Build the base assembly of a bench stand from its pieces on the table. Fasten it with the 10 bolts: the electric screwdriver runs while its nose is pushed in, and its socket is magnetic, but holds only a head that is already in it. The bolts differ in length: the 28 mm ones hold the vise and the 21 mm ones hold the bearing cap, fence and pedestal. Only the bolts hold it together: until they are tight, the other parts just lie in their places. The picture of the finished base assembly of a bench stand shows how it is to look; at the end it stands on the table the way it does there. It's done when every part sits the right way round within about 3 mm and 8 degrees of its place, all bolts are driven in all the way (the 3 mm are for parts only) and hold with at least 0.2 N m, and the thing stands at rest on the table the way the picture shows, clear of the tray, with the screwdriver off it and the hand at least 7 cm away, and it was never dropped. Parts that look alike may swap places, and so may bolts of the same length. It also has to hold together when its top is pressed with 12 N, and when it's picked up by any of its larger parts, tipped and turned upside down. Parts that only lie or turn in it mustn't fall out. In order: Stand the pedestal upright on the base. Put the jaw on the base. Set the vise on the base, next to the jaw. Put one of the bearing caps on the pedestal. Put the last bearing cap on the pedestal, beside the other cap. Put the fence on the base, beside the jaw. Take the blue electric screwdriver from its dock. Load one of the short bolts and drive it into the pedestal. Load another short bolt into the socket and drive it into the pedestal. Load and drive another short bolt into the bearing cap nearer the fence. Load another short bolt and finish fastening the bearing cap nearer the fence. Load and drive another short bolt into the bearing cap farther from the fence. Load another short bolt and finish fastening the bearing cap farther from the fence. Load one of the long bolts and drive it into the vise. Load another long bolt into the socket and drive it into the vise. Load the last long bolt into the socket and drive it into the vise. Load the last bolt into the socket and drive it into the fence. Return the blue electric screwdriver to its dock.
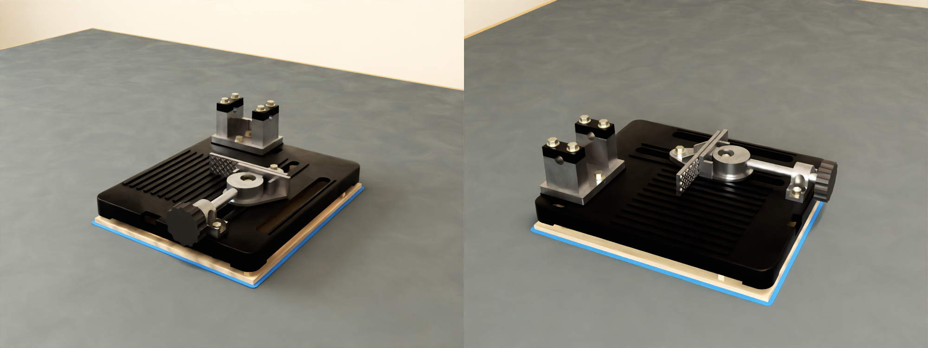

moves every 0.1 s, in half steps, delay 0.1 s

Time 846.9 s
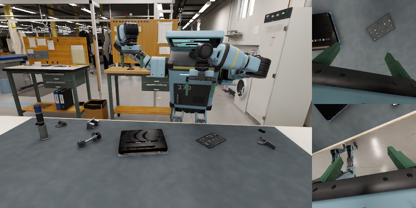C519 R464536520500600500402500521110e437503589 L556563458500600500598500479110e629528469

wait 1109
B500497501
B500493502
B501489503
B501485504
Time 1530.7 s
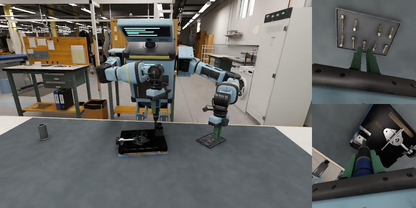C519 R501588465500600500444500417032e430541492 L584620455499600499583501555013e621555522

hold
R500510500 L499508498500498500500
L497520499500496500500
L497528499500494500500
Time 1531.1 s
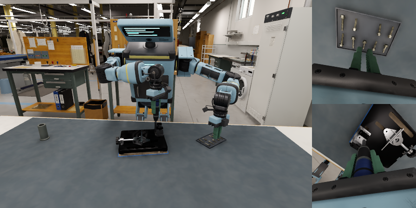C519 R501588465500600500444500417032e430541492 L584621455499600499583501556013e621555521

L500528500
R500510500 L500522500
L500512500
L499506498
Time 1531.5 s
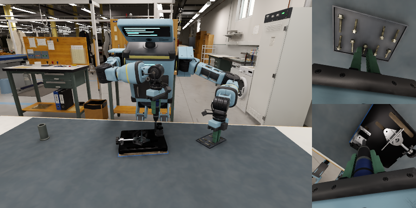C519 R501588465500600500444500417032e430541492 L584626455499600499581501558013e620557521

R500510500 L499506498500500500487
hold
R500512500 L500502500
hold
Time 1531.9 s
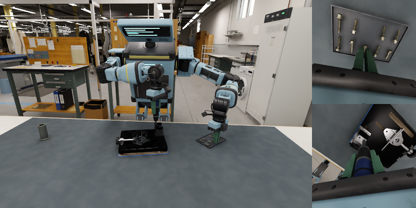C519 R501588465500600500444500417032e430541492 L584627455500600499581501558004e620558521

hold
L500494500
L500482500
L499472498
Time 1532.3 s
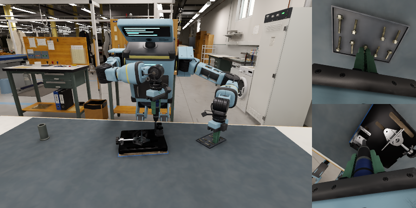C519 R501589465500600500444500417032e430541492 L584627455499600499581501558004e620558521

R500510500 L499472498
L502480499
L502490499
R500510500
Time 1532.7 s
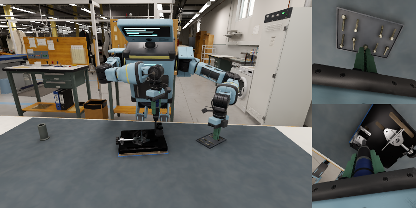C519 R501589465500600500444500417032e430541492 L584622455499600499581501558004e621556521

hold
R500512500
Le495522504
hold
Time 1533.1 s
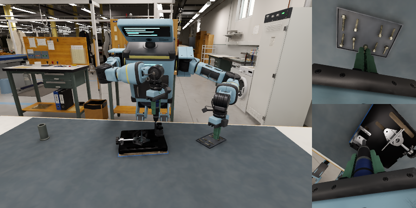C519 R501589465500600500444500417032e430541492 L584621455499600499581501558004e621555521

hold
hold
hold
hold
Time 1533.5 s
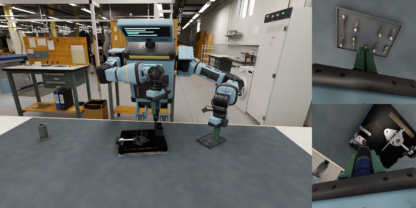C519 R501589465500600500444500417032e430542492 L584621455500600499581501558004e621558522

R500510500
hold
hold
R500512500
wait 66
R500510500
R500504500 L490490503500496506500
